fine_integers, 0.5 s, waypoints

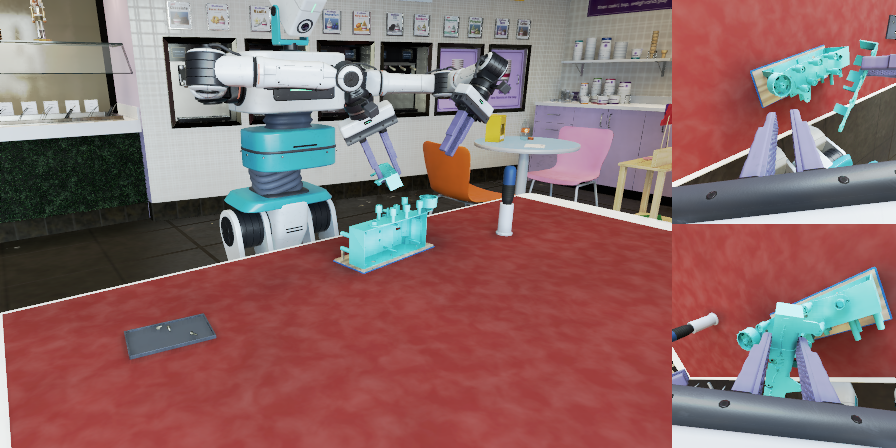R 474 34 226, 3 46 -89, -47 -78 -42, 33. L 449 268 260, -8 -54 -84, 2 -84 54, 18. Base. Camera 1365 -744 462, -78 54 -30, 57 82 -1
47400,3437,22599,-25818,6528,1152,3293,44919,26764,26028,25740,-35,-1070,1779,0,0,0

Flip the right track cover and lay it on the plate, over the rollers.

47944,4948,20482,-24137,14950,2528,0,44909,26770,26030,25732,3,-1094,1779,0,6,3
